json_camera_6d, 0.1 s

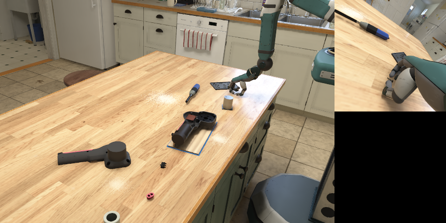R 374 -88 1586, -13 92 37, -69 -35 63, 5, tips 18 33 106, 18 61 108, 6 44 74. Base. Camera 653, 4 -88 -47
{"arm": {"position": [0.374, -0.088, 1.586], "rotation": [-0.709, 0.177, -0.683, -0.694, -0.351, 0.629], "gripper": 0.005, "thumb": [0.018, 0.033, 0.106], "index": [0.018, 0.061, 0.108], "middle": [0.006, 0.044, 0.074]}, "base": [0.000, 0.000, 0.000]}

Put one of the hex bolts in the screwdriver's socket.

{"arm": {"position": [0.374, -0.087, 1.586], "rotation": [-0.708, 0.178, -0.683, -0.695, -0.349, 0.629], "gripper": 0.000, "thumb": [0.018, 0.038, 0.106], "index": [0.018, 0.056, 0.108], "middle": [0.006, 0.044, 0.075]}, "base": [0.000, 0.000, 0.000]}
